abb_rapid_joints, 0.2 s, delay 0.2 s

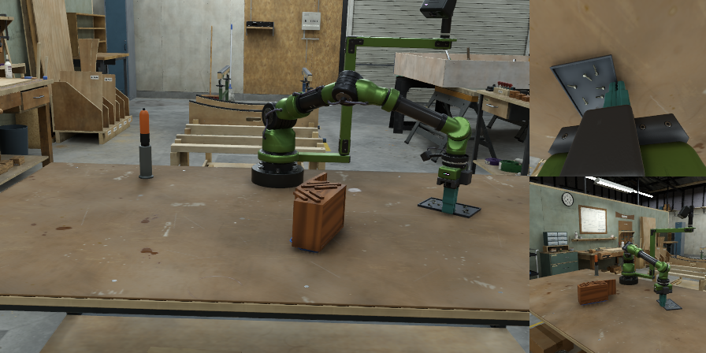R joints -34 65 51 67 -72 81 9, 280 469 15, -1 0 -100, 78 -63 -1, 3. Camera 1688 -30 473, -97 -1 -26, -1 100 3
MoveAbsJ [-33.6,65.3,50.9,67.0,-71.8,81.1,9.0], vmax, fine, tool0;
g_MoveTo 2.8;

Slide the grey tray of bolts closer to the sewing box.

MoveAbsJ [-30.8,64.8,50.2,67.6,-71.5,80.6,6.5], vmax, fine, tool0;
g_MoveTo 0.2;
